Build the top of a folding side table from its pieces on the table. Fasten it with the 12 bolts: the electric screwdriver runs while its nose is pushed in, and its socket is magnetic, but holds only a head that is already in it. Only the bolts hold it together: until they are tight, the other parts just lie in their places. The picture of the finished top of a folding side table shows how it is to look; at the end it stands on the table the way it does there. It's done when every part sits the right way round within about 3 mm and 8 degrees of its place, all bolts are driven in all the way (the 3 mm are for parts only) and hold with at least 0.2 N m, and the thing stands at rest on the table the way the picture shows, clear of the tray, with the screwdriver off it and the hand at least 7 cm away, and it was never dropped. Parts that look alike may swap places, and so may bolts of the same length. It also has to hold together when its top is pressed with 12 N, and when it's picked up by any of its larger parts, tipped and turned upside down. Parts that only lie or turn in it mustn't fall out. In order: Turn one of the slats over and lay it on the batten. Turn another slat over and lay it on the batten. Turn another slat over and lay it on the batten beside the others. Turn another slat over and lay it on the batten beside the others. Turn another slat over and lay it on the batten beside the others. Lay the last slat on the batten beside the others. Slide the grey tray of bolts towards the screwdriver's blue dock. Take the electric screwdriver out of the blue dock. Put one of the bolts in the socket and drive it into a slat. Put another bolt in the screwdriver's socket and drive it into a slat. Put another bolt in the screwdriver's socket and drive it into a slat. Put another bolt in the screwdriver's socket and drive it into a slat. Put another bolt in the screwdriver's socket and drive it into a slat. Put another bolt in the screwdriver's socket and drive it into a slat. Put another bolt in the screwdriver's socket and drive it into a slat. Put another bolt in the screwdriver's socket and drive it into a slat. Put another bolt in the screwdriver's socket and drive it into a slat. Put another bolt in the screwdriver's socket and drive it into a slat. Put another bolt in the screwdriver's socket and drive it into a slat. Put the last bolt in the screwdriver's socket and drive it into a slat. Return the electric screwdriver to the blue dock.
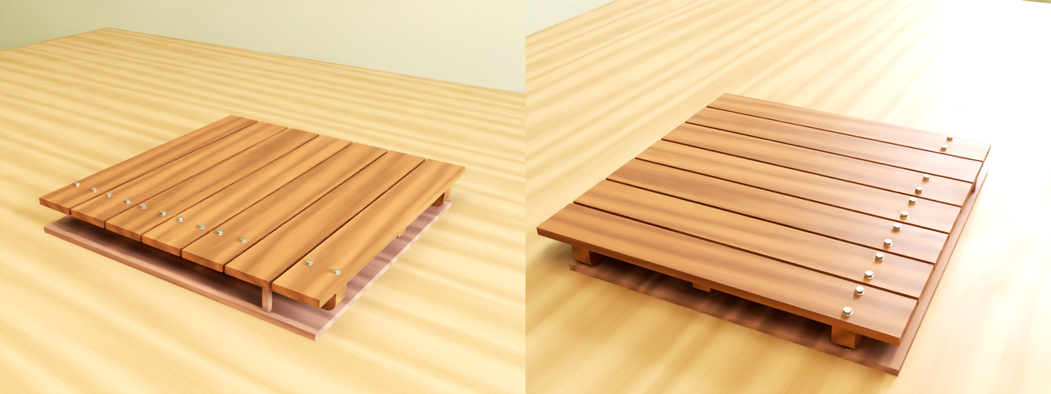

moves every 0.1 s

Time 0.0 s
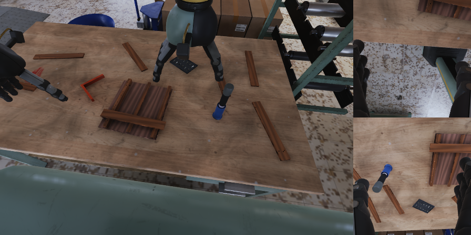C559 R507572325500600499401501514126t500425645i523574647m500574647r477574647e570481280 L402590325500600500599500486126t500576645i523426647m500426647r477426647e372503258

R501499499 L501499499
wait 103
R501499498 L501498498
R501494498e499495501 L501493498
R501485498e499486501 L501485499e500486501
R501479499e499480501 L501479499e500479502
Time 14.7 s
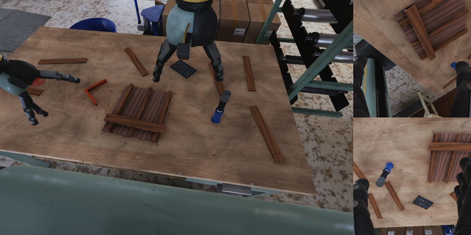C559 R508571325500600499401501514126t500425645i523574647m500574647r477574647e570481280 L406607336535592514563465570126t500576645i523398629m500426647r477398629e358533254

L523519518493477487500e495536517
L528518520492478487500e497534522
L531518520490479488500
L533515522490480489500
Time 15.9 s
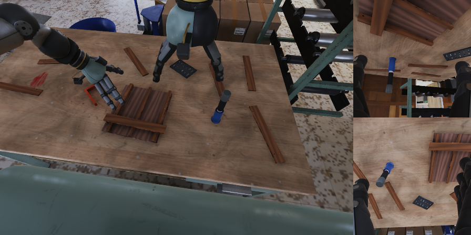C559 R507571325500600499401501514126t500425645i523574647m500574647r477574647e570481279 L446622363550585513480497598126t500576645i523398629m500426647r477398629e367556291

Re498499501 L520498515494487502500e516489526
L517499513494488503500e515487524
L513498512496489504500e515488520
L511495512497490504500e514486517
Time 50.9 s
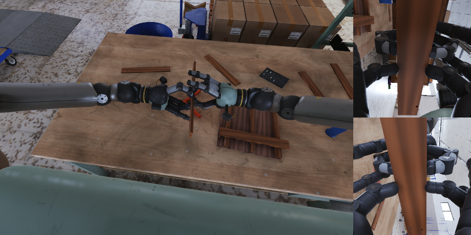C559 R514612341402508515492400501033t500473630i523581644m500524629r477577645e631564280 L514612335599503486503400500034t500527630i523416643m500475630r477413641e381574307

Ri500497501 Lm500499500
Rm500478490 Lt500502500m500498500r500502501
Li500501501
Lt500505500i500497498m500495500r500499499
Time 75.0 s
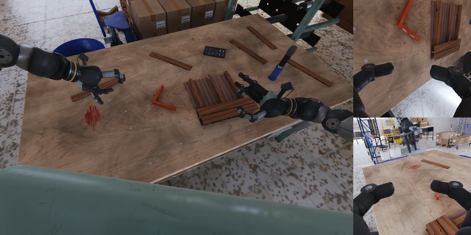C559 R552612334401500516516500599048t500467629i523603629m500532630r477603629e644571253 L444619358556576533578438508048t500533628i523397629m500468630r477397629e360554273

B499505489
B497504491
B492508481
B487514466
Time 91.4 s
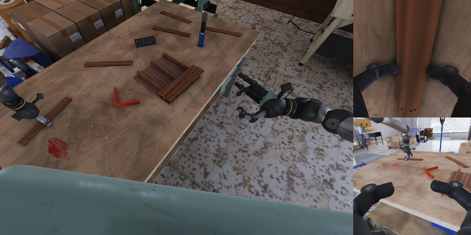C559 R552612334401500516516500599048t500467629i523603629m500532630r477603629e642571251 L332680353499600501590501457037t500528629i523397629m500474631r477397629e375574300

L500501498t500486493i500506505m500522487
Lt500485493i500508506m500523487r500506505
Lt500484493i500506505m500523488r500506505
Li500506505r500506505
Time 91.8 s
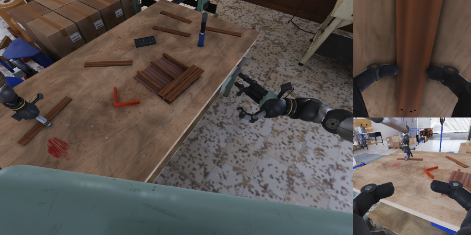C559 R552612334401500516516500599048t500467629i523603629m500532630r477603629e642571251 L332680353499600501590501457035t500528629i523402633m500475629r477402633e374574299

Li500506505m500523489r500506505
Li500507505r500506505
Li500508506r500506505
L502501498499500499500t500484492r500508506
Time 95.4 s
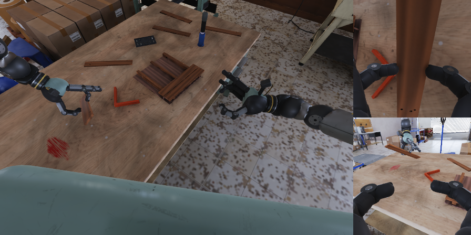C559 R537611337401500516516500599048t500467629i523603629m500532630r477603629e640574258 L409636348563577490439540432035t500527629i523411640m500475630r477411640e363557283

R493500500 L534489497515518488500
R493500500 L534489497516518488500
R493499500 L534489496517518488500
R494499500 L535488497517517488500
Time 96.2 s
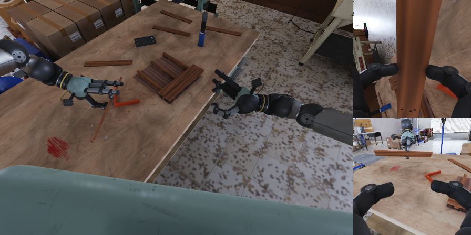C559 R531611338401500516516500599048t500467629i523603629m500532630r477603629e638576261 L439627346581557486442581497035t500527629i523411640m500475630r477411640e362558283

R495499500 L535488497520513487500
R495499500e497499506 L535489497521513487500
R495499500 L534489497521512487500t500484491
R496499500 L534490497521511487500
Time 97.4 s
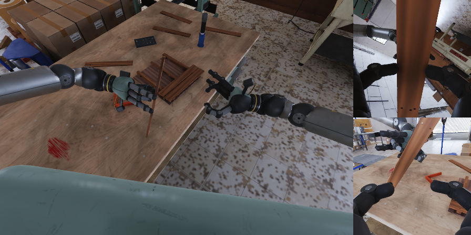C559 R525612339401500516516500599048t500467629i523603629m500532630r477603629e636578265 L482614343596521484502554584034t500527629i523411640m500475630r477411640e369567294

R498500499 L534490497523503487500
R498499499 L533490497523502487500
L532490497522502488500
R499499499 L532491496519501490500m500524488
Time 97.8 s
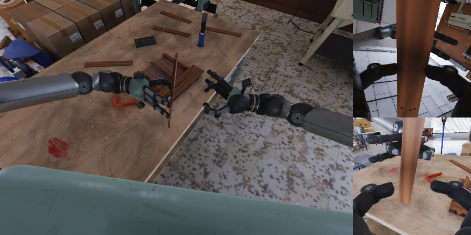C559 R524612339401500516516500599048t500467629i523603629m500532630r477603629e636578265 L499609342598506483516516597034t500527629i523411640m500475630r477411640e375573300

L531494496514500492500
R499500499 L529496496509500495500
L524497496504500498500
R499499499 L518498496e511503511
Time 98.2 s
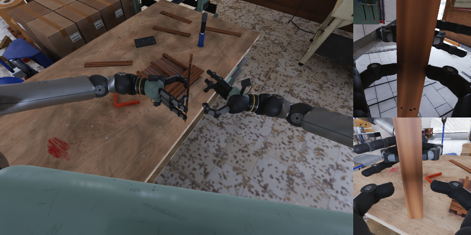C559 R524613339401500516516500599048t500467629i523603629m500532630r477603629e635578265 L511607340599500483517500599034t500527629i523411640m500475630r477411640e381578306

L512499496
R499499499 L506500498
R499499499
R499499499
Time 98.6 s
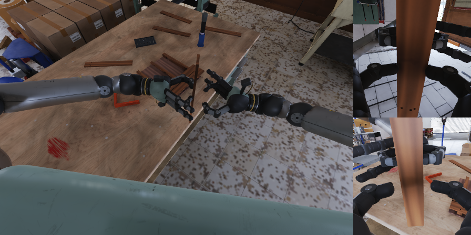C559 R524612339401500516516500599048t500467629i523603629m500532630r477603629e635578265 L515607340599500483517500599034t500527629i523411640m500475630r477411640e383578308

hold
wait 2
B501498505
B504495514
B509490526
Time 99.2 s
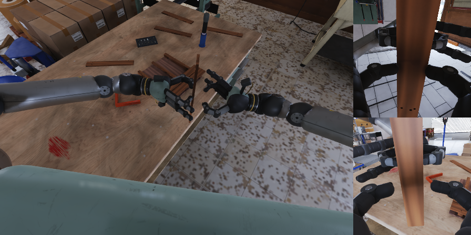C559 R524612339401500516516500599048t500467629i523603629m500532630r477603629e636578267 L515607340599500483517500599034t500527629i523411640m500475630r477411640e383578307

B513486537
B516482548
B519479557
B522477566
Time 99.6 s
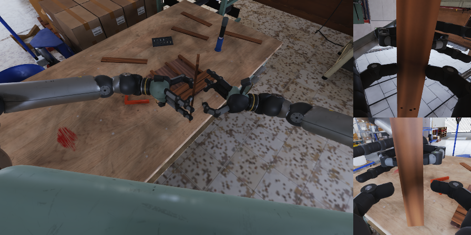C559 R524612339401500516516500599048t500467629i523603629m500532630r477603629e635578266 L515607340599500483517500599034t500527629i523411640m500475630r477411640e383578308

B524475571
B525473574
L500499499 B526473576
B526473577
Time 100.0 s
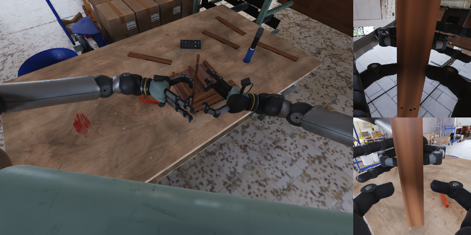C559 R523612339401500516516500599048t500467629i523603629m500532630r477603629e635578266 L515607340599500483517500599034t500527629i523411640m500475630r477411640e383578308

B526473576
B524475572
Lt500484492 B522477567
B521478562
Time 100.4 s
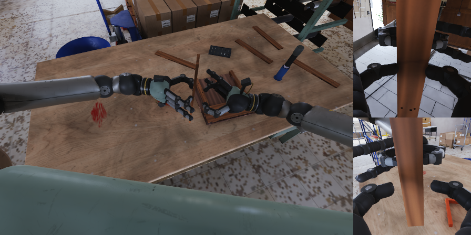C559 R523612339401500516516500599048t500467629i523603629m500532630r477603629e635578270 L515607340599500483517500599034t500527629i523411640m500475630r477411640e382578305

B517481551
B514485541
B510489531
B506493520
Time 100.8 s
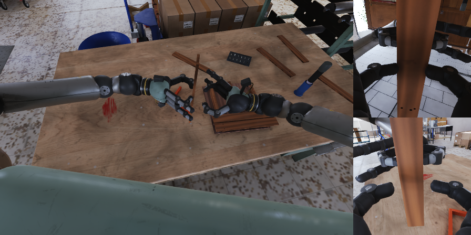C559 R523612339401500516516500599048t500467629i523603629m500532630r477603629e635578265 L515607339599500483517500599034t500527629i523411640m500475630r477411640e382578307

hold
hold
hold
hold
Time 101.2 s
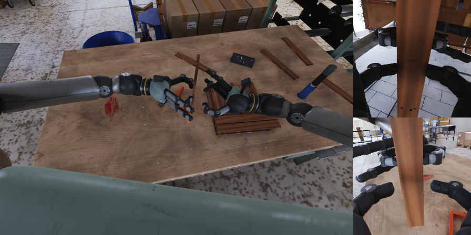C559 R523612339401500516516500599048t500467629i523603629m500532630r477603629e636578265 L515607340599500483517500599034t500527629i523411640m500475630r477411640e383578308

hold
hold
hold
hold
hold
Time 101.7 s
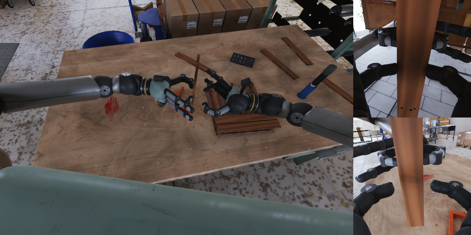C559 R523612339401500516516500599048t500467629i523603629m500532630r477603629e636578265 L515607340599500483517500599034t500527629i523411640m500475630r477411640e383578308

hold
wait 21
R499499499
R497499500500499500500
R493499500500497500500
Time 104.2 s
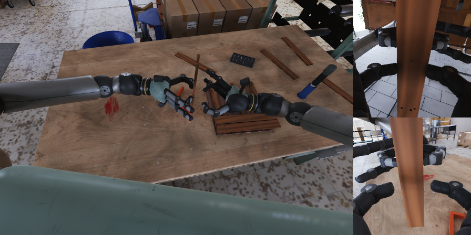C559 R523612339401500515515500599048t500467629i523603629m500532630r477603629e635579266 L515607340599500483517500599034t500527629i523411640m500475630r477411640e383578308

R487499501500495499500
R483499502500495499500
R484499502500497500500
R487499501500498500500
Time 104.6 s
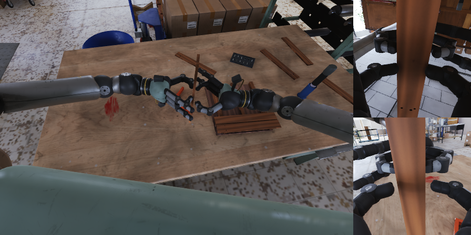C559 R516612340400500509509500600048t500467629i523603629m500532630r477603629e632580271 L515607340599500483517500599034t500527629i523411640m500475630r477411640e383578307

R491499499
R495499499
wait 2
Rt500501500m500498500
Rt500505500m500494500
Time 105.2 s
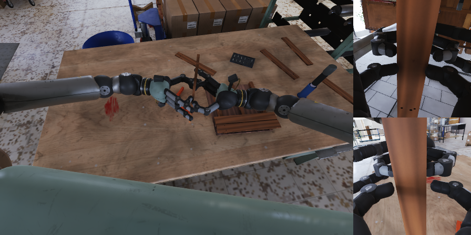C559 R514612340400501508508500600048t500467629i523603629m500532630r477603629e631581273 L515607340599500483517500599034t500527629i523411640m500475630r477411640e383578307

Rt500508500m500491500
Rt500510500m500489500
Rt500506500m500496500
Rt500503498i500498502m500496497r500498502
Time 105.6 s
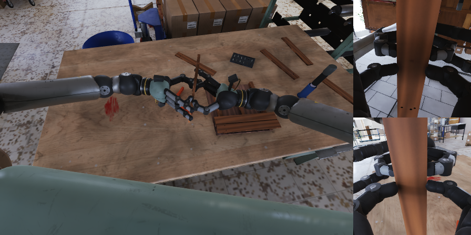C559 R515612340400501508508500600036t500472630i523603629m500526632r477603629e631580273 L515607340599500484516500599034t500527629i523411640m500475630r477411640e383578307

R499499499i500496504m500495497r500496504
Ri500495504m500495497r500495504
Rt500502499
Ri500498501r500498501
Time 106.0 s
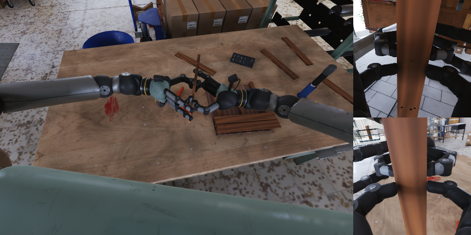C559 R514612340400501508508500600036t500472629i523597633m500525630r477597633e631581273 L515607340599500483517500599034t500527629i523411640m500475630r477411640e383578307

Ri500498501m500497499r500498501
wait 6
Rt500501500m500498500
Rt500499500m500500501
Rm500501500
Rt500499500
Rt500498500m500501499
Rt500498500m500502500
Rt500497500m500502500
Rm500502500
Ri500502499r500502499
Ri500504497m500501500r500504497
R499499499i500505496m500501500r500505496
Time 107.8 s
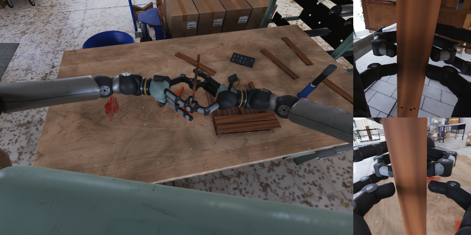C559 R514612340400501508508500600043t500468628i523598632m500529630r477598633e631581273 L515607340599500483517500599034t500527629i523411640m500475630r477411640e383578307

R498499499t500502500i500505496r500505496
R498499499500501500500t500506500m500496500
Rt500509500m500493500
Rt500506501m500490501
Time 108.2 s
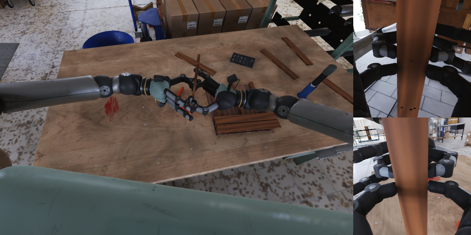C559 R514612340400501509509500600037t500472629i523603629m500527631r477603629e631581273 L515607340599500484516500599034t500527629i523411640m500475630r477411640e383578307

Rt500502499i500499501m500496498r500499501
Rt500508496i500494505m500486493r500495505
Rt500514493m500478487r500494505
Rt500515493i500494505m500477487r500494505
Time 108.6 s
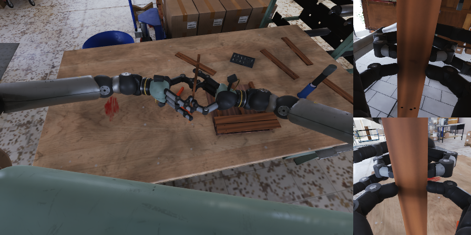C559 R514612340400501509509500600035t500473628i523598633m500525630r477598633e631581273 L515607340599500483517500599034t500527629i523411640m500475630r477411640e383578307

Rt500517493i500494505m500476487r500494505
Ri500494505m500476488r500494505
Ri500493505r500493505
Ri500494504
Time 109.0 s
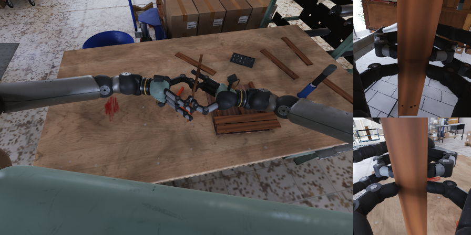C559 R514612340400501509509500600034t500473629i523591639m500525629r477591639e631581273 L515607340599500483517500599034t500527630i523411640m500476630r477411640e383578308

Lm500523489
Ri500496502r500497502 Lt500483490m500522489
Rt500517491i500496502r500496502
Ri500496502
Ri500495503
Ri500495502r500496502
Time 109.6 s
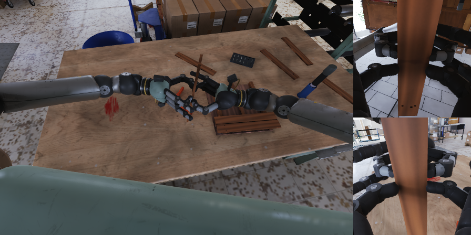C559 R514612340400501509509500600034t500473629i523585642m500525629r477585642e631581273 L515607340599500483517500599034t500527630i523411640m500475630r477411640e383578308

Ri500496502r500496502 Lt500488494m500516494
Rm500477489r500496502 Lt500496499m500505499
Ri500497501r500497501 Lt500501500m500500501
Rr500497501 Lm500499500
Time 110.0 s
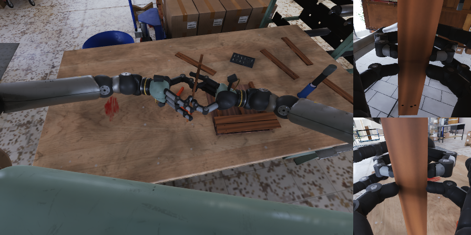C559 R514612340400501509509500600034t500473629i523580644m500525629r477581644e631581273 L515607340599500483517500599034t500528630i523411640m500476630r477411640e383578307

Rr500497501 Lt500501499
Lt500502500m500498500
Rm500478490 Lt500504500m500496500
Rm500479491 Lt500507500i500495496m500493501r500495496
